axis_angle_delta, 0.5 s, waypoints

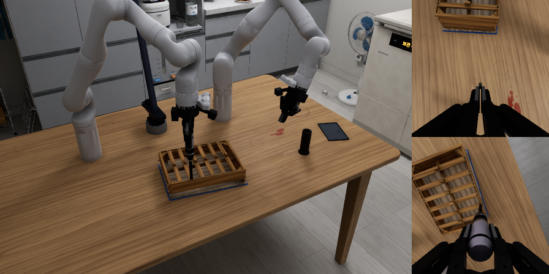R 492 -61 245, 0 1 -100, 87 -50 0, 31. L 427 406 169, -6 -38 -92, -99 15 0, 2. Camera 1466 -515 955, -74 39 -55, 48 88 -1

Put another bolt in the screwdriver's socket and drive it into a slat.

right position: -0.1 -0.1 -0.6; rotation: -0.74 0.67 -0.02 0.7; gripper: 2.1
left position: -0.5 -6.2 -0.4; rotation: -0.91 0.11 0.40 4.1; gripper: 0.0
